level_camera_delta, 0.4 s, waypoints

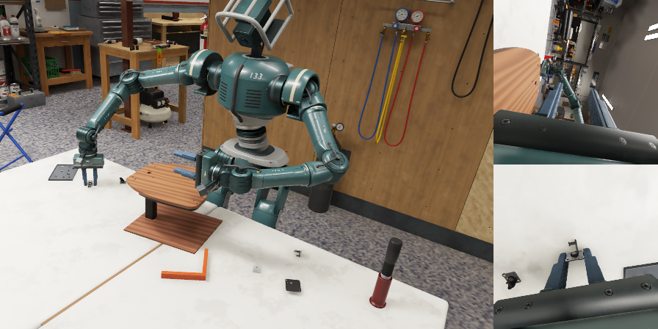R -572 794 1440, 0 100 0, -98 0 -22, 27. L -158 499 1076, -90 0 43, 0 -100 0, 44. Base. Camera 808, 4 41 91, 100 -10 0

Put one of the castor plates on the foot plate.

R500462497500500500489 L500500500
